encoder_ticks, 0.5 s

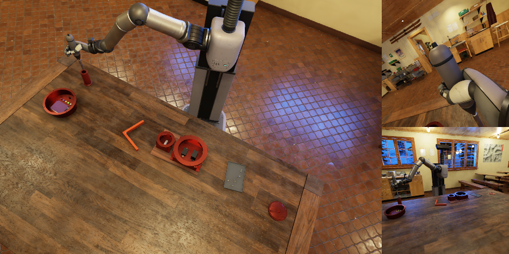R joints 153 52 -73 91 -5 47 98, 198 -777 257, 75 -63 -22, -65 -76 -1, 0, tips 13 42 100, 18 45 104, 3 46 104, -10 45 101. Torso joints 769. Base. Camera 1067 -117 1168, -52 1 -85, -14 99 10
3790,2644,1219,3079,1989,2582,3168,0,13,42,100,18,45,104,3,46,104,-10,45,101,769,0,0,2048

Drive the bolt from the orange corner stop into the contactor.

3774,2620,1214,3111,1956,2604,3201,0,20,43,100,17,38,101,3,45,103,-10,45,101,770,0,0,2048
